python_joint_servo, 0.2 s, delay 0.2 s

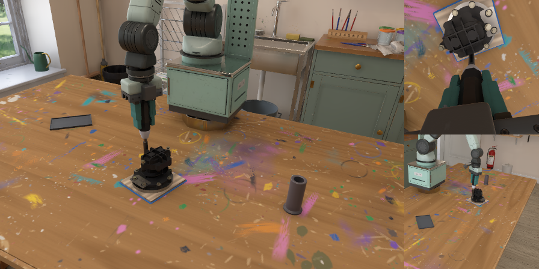R joints -7 34 -5 118 6 28 -65, 418 -2 168, 0 1 -100, 89 -45 -1, 30. Camera 1057 463 545, -80 -37 -47, -43 90 3
arm.servo_j([-0.131, 0.598, -0.081, 2.064, 0.106, 0.486, -1.142])
arm.gripper.move(0.030)

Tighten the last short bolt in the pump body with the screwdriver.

arm.servo_j([-0.129, 0.612, -0.079, 2.058, 0.107, 0.478, -1.143])
arm.gripper.move(0.000)
